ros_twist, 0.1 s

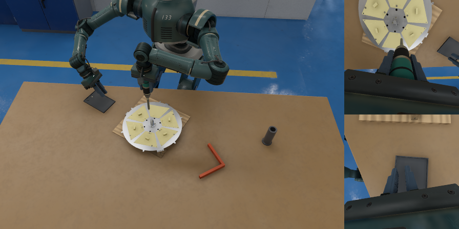R 445 -130 57, -5 58 -81, 95 26 14, 16. L 413 149 236, 0 0 -100, 25 -97 0, 36. Base. Camera 1065 728 1173, -50 -34 -80, -56 83 0

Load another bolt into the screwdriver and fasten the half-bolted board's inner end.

right_twist: {linear: {x: 0.046, y: -0.140, z: -0.022}, angular: {x: -0.95, y: -0.24, z: 0.26}}
right_gripper: {position: 0.016}
left_twist: {linear: {x: 0.016, y: 0.202, z: -0.025}, angular: {x: -0.02, y: -0.01, z: 0.45}}
left_gripper: {position: 0.022}
cmd_vel: {linear: {x: 0.000, y: 0.000}, angular: {z: 0.00}}
